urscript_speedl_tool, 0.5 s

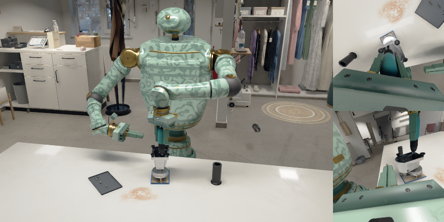R -124 585 1237, 97 13 -18, -19 0 -98, 2. L -22 542 1103, 0 100 0, -76 0 65, 34. Base. Camera 735, 0 35 94, 100 0 0

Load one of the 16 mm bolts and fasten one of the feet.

speedl(in_tool([0.000, 0.000, 0.000, 0.00, 0.00, 0.00]), a=5) # right
rq_move(255) # right
speedl(in_tool([-0.002, 0.006, -0.111, 0.00, 0.00, 0.00]), a=5) # left
rq_move(198) # left
set_base([0.000, 0.000, 0.000])
